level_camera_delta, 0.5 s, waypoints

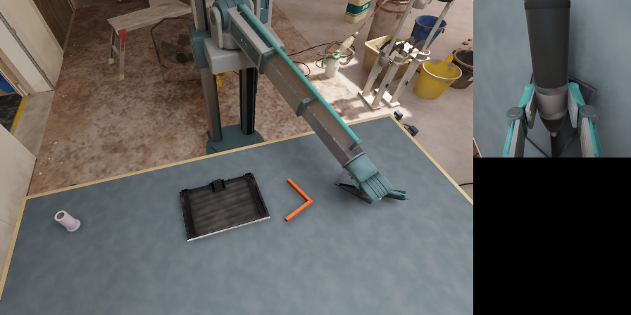R 494 869 500, 40 81 42, -22 53 -82, 34. Base. Camera 909, -2 79 61, 100 3 0

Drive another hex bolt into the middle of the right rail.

R515482496456513509466 B500500500
